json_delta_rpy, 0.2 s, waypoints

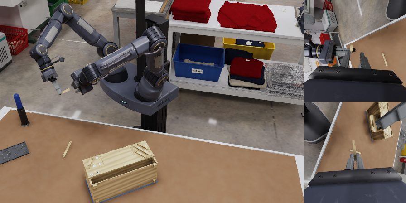R 505 -69 275, 0 58 -81, 51 70 50, 6. L 469 28 330, -1 -71 -70, 0 70 -71, 30. Base. Camera 1111 1102 1186, -59 -52 -62, -67 74 2

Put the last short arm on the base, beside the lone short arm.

{"right": {"position": {"x": -6.1, "y": 22.5, "z": 23.1}, "rotation": {"roll": 4.2, "pitch": -9.5, "yaw": 11.6}, "grip": 0.00}, "left": {"position": {"x": 0.8, "y": -1.2, "z": -1.5}, "rotation": {"roll": 0.0, "pitch": -0.1, "yaw": 0.1}}, "base": {"forward": 0.0, "left": -0.2, "turn_left": 0.0}}
